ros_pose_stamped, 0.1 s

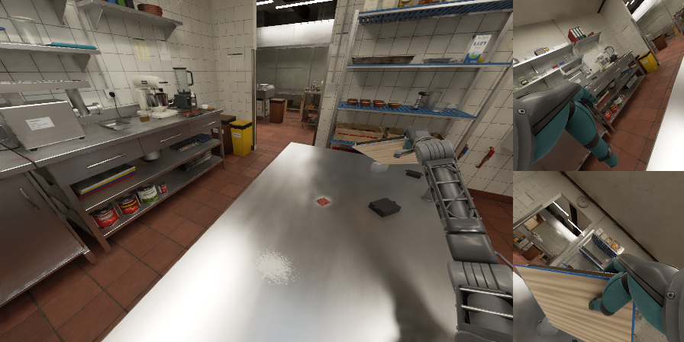R 253 -999 1065, 18 -77 -61, 31 -55 78, 19, tips 15 26 125, 20 60 125, 3 59 125, -12 57 122. L 569 242 900, 47 -17 -87, -80 32 -50, 96, tips 15 12 123, 22 -106 124, 4 -106 125, -12 -107 122. Base. Head -46 30. Camera 223 -63 1326, 60 -62 -51, -71 -70 0
right_pose: {position: {x: 0.2532, y: -0.9995, z: 1.0646}, orientation: {x: 0.879, y: 0.182, z: 0.014, w: 0.441}}
right_gripper: {position: 0.0185}
right_thumb: {thumb_x: 0.0151, thumb_y: 0.0259, thumb_z: 0.1248}
right_index: {index_x: 0.0197, index_y: 0.0602, index_z: 0.1250}
right_middle: {middle_x: 0.0032, middle_y: 0.0587, middle_z: 0.1254}
right_ring: {ring_x: -0.0125, ring_y: 0.0569, ring_z: 0.1219}
left_pose: {position: {x: 0.5692, y: 0.2419, z: 0.9002}, orientation: {x: -0.544, y: 0.798, z: -0.211, w: 0.151}}
left_gripper: {position: 0.0960}
left_thumb: {thumb_x: 0.0150, thumb_y: 0.0122, thumb_z: 0.1230}
left_index: {index_x: 0.0216, index_y: -0.1056, index_z: 0.1241}
left_middle: {middle_x: 0.0041, middle_y: -0.1059, middle_z: 0.1253}
left_ring: {ring_x: -0.0123, ring_y: -0.1067, ring_z: 0.1220}
base: {forward: 0.0000, left: 0.0000, turn_left: 0.000}
head: {pan: -0.795, tilt: 0.529}

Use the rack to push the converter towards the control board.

right_pose: {position: {x: 0.2529, y: -1.0153, z: 1.0658}, orientation: {x: 0.861, y: 0.164, z: 0.013, w: 0.481}}
right_gripper: {position: 0.0032}
right_thumb: {thumb_x: 0.0177, thumb_y: 0.0739, thumb_z: 0.1006}
right_index: {index_x: 0.0198, index_y: 0.0357, index_z: 0.1133}
right_middle: {middle_x: 0.0041, middle_y: 0.0503, middle_z: 0.1214}
right_ring: {ring_x: -0.0120, ring_y: 0.0530, ring_z: 0.1202}
left_pose: {position: {x: 0.5696, y: 0.2400, z: 0.8997}, orientation: {x: -0.544, y: 0.798, z: -0.211, w: 0.151}}
left_gripper: {position: 0.0956}
left_thumb: {thumb_x: 0.0151, thumb_y: 0.0123, thumb_z: 0.1233}
left_index: {index_x: 0.0215, index_y: -0.1051, index_z: 0.1245}
left_middle: {middle_x: 0.0041, middle_y: -0.1056, middle_z: 0.1253}
base: {forward: -0.0001, left: -0.0002, turn_left: 0.000}
